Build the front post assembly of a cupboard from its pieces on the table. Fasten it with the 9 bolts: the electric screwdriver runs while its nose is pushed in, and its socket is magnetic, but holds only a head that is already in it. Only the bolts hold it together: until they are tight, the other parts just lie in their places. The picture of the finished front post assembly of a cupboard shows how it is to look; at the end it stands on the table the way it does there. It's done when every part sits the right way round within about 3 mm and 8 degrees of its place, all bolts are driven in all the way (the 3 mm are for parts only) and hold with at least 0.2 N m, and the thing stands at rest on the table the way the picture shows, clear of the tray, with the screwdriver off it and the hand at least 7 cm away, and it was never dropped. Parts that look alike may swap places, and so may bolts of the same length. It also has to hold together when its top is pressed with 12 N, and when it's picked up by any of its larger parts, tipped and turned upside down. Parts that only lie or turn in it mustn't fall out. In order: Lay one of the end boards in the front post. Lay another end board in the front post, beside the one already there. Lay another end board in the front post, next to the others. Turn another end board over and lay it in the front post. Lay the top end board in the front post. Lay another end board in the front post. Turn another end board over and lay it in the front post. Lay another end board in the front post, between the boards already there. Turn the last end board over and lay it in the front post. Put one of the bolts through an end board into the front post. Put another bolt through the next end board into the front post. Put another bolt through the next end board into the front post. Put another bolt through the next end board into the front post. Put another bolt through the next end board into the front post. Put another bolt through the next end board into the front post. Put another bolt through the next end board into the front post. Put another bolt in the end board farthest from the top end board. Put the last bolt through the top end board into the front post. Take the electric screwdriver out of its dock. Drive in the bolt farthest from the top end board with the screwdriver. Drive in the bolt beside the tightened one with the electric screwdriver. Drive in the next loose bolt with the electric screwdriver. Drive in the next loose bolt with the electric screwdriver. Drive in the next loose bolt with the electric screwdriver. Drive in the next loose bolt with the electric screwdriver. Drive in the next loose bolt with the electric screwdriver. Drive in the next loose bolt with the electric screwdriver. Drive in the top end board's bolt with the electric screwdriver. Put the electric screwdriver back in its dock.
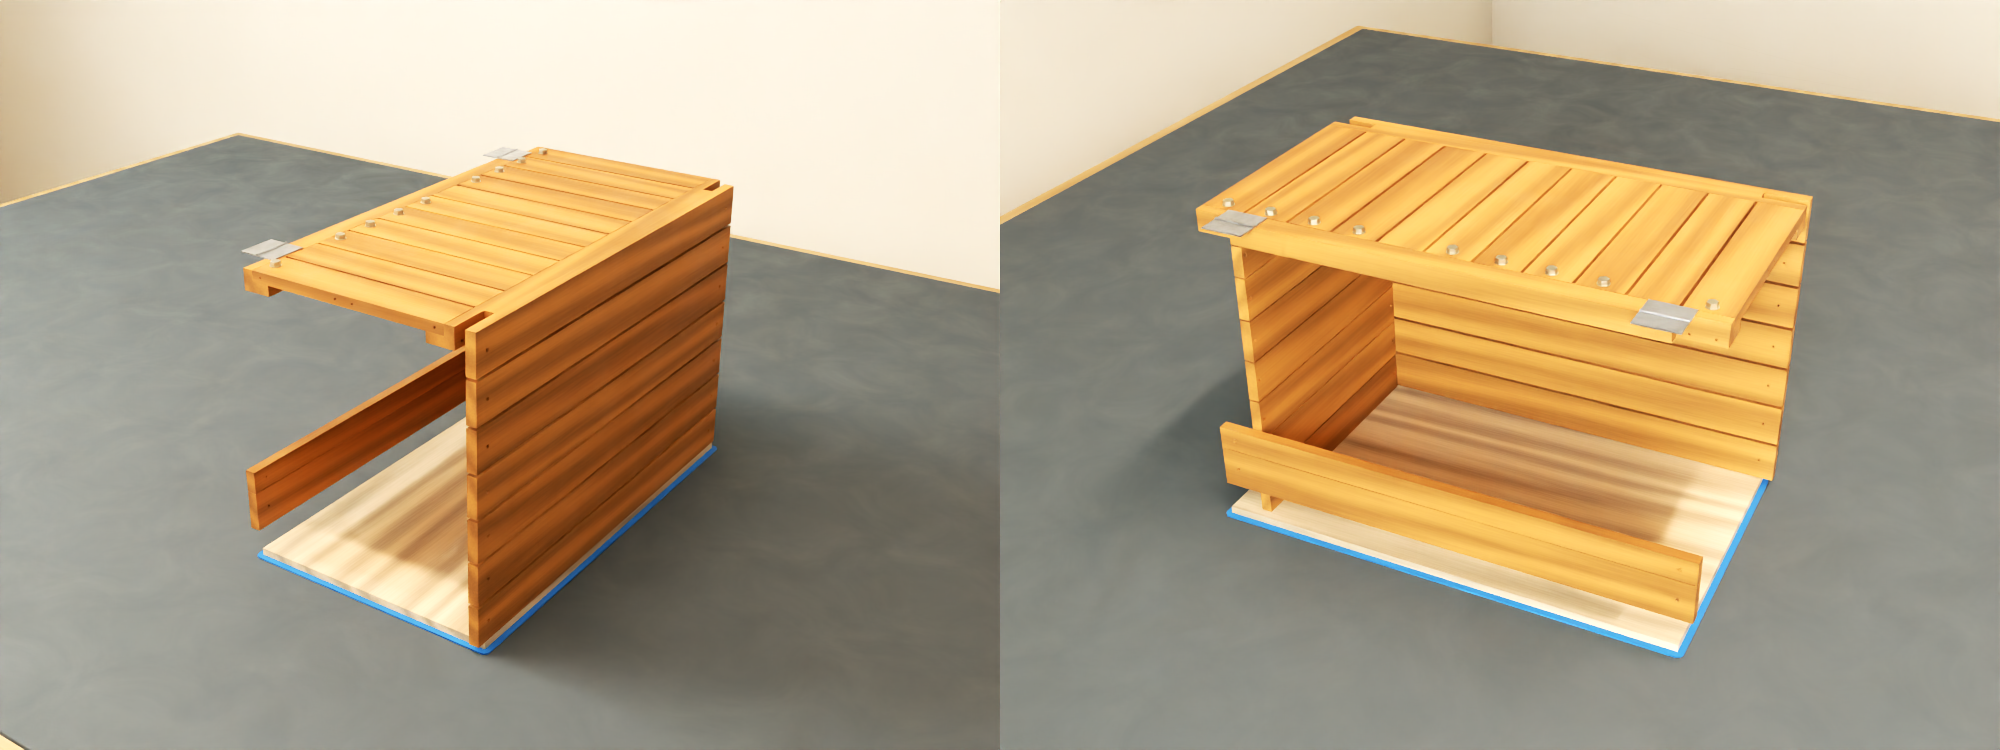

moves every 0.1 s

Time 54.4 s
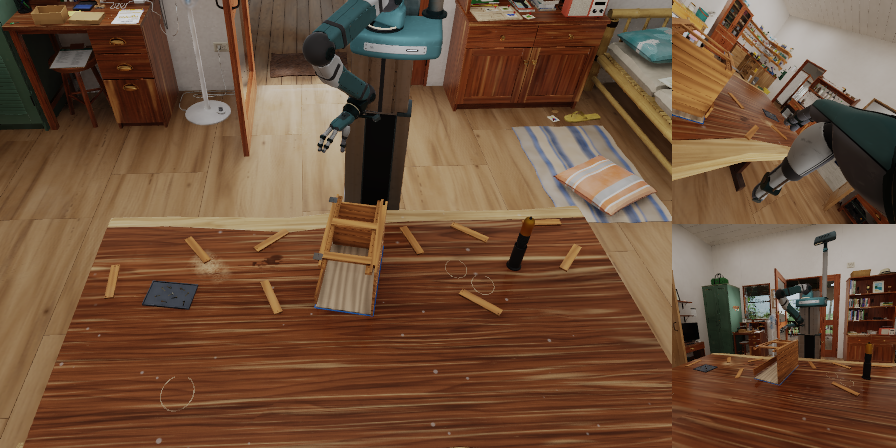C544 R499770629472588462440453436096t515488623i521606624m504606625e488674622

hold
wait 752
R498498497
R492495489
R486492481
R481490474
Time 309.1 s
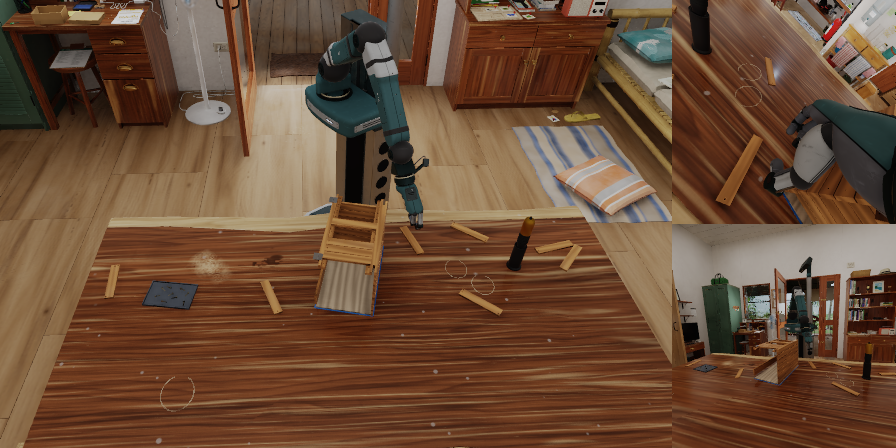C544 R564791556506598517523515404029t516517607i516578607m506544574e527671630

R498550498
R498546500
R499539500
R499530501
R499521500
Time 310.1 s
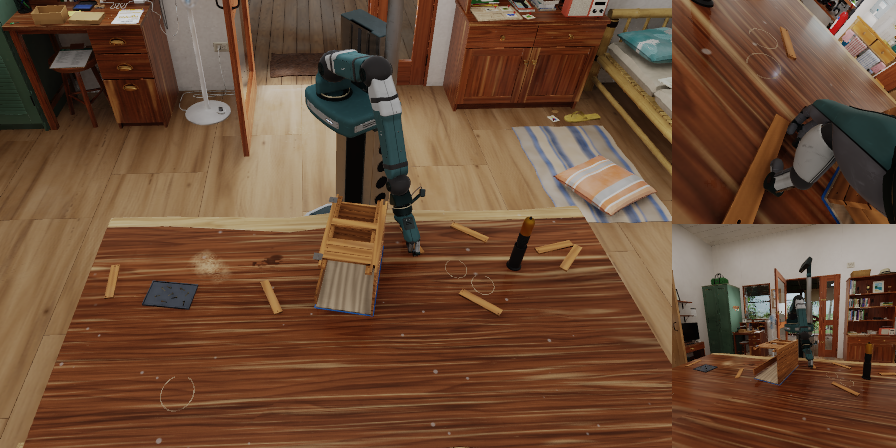C544 R567820557506598517524515404029t516517607i516577607m506544574e533691620

R528498513500494500500
R527498517500494500500
R526499521500494500500
R524500525500494500500
R520500528500494500500
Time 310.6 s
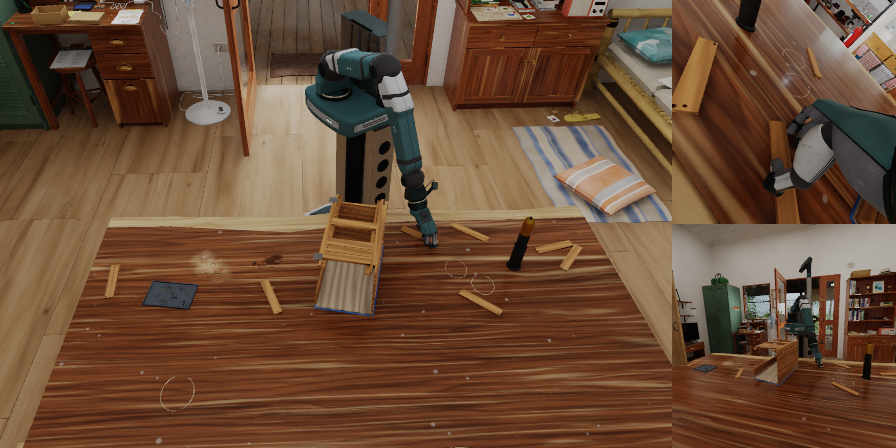C544 R581820566504598518535515408029t516517607i516578607m506544574e540690624

R517499529500494500500
R514499530500495500500
R510499529500496500500
R505499527500496500500
R501499521500498499500
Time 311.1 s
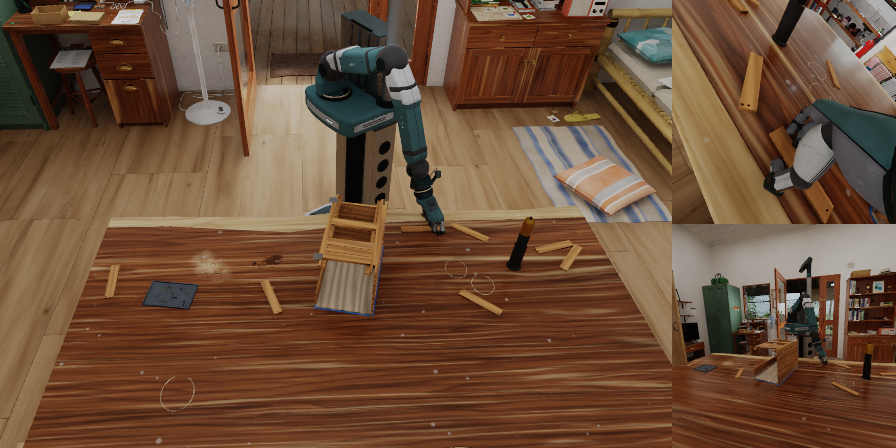C544 R587819581503598518544515411029t516517607i516578607m506544574e545686630

R497500510499503497500
R494501501498506495500
R491501497498507495500
R490501497498507495500
R491500496498508494500
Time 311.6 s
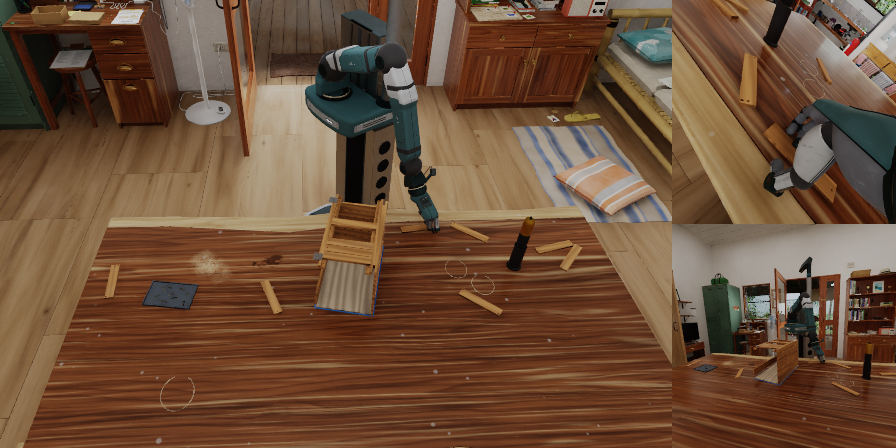C544 R584819582512598514536509407029t516517607i516578607m506544574e544685629

R491500497498508494500
R490500497498507494500
R490501497498507495500
R490502496498507495500
R491503497498506495500
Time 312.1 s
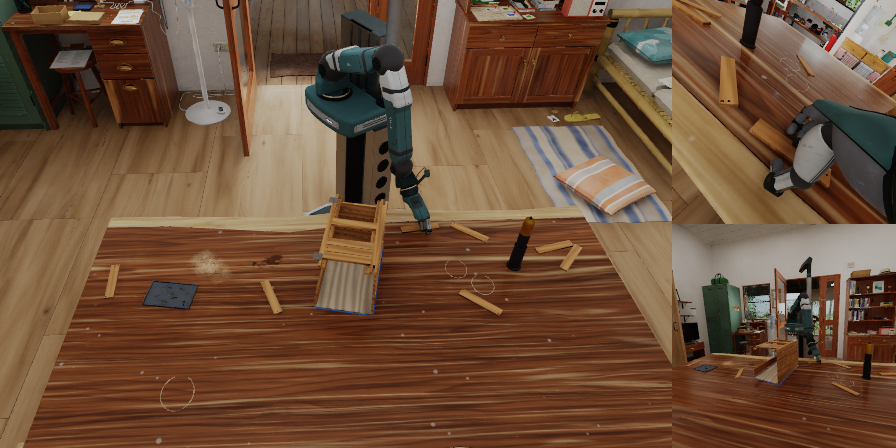C544 R580820580524597508524502403029t516517607i516578607m506544574e542686627

R494504498499504497500
R496505499500502498500
hold
hold
R499502500500500500500
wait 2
Rt498500500
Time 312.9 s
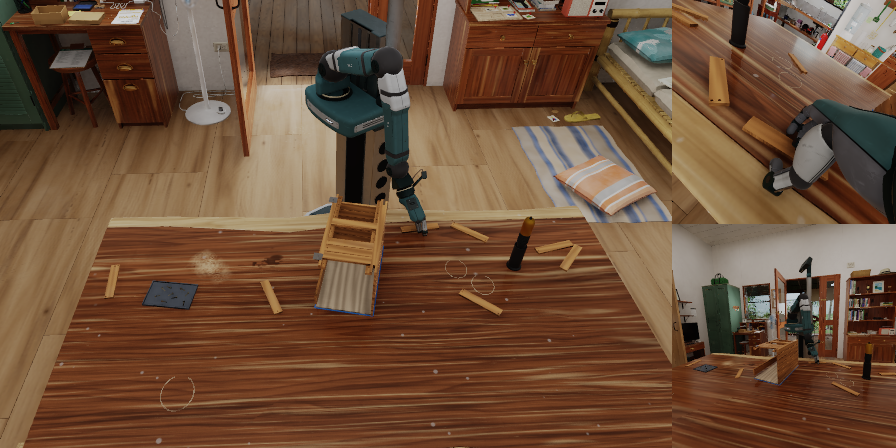C544 R578821580528596506519500402029t517517607i516578607m506544574e541687626

hold
hold
Rt497500500
hold
hold
hold
hold
hold
Rt497499500
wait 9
Rt499500500
hold
hold
hold
Rt500505500i500494500
Rt501512500i501488501
R500502500t501512500i501488501
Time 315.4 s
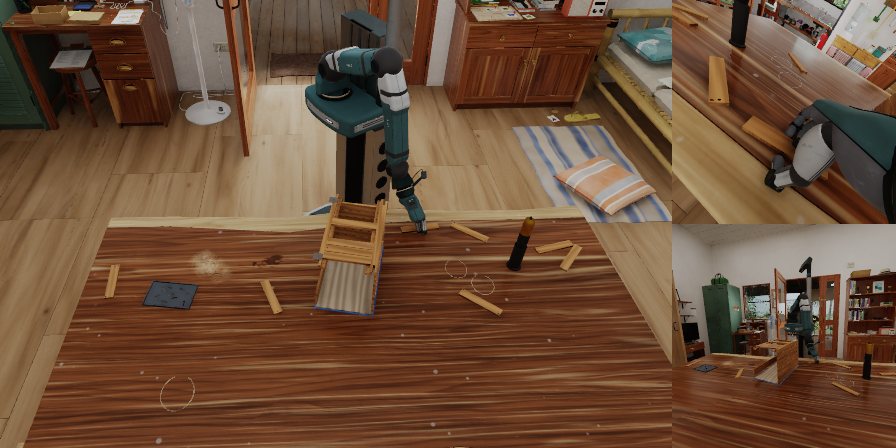C544 R578821580527596506519500402018t516523607i517569608m506544574e541687626

Rt501509500i501492500
Ri501494500
Rt499494500i500499499
Rt499495499i501497498m500500499
Rt500498499i501495497m500500497
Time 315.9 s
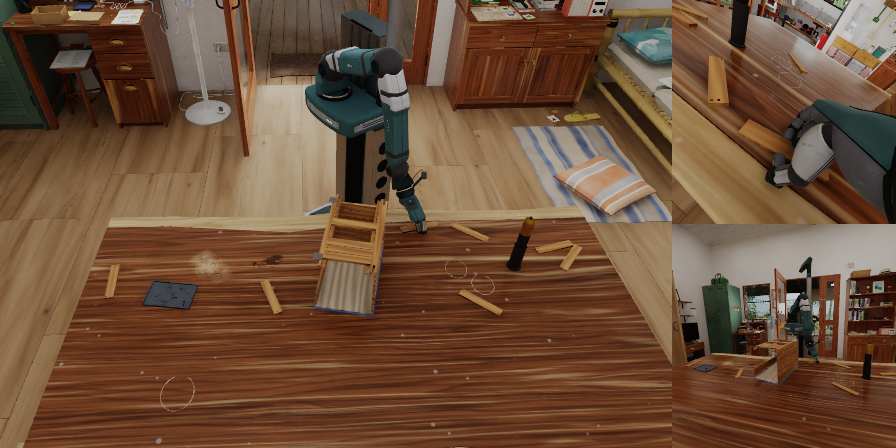C544 R578821579527596506519500402015t517524606i518564607m506544573e541687626

hold
Rt500503500i500494499m500500497
Rt500504499m500500497
Rt500504499i501494498m500500497
Ri501493497m500500497
